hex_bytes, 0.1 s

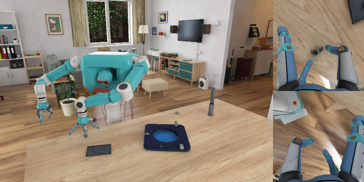R -672 604 1228, 0 100 0, -99 0 -16, 37, tips 0 -25 123, 96 0 109, 0 26 123, -94 0 111. L -361 661 1113, 0 100 1, 43 1 -90, 51, tips 0 33 123, 92 0 112, 0 -32 123, -96 0 108. Base. Camera 703, -1 32 95, 100 2 0

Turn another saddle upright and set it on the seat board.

800800800800800800B3C8008008008008008008008008008008008007FB7FE84C800800800973800800800800800800800800800800800800800800800
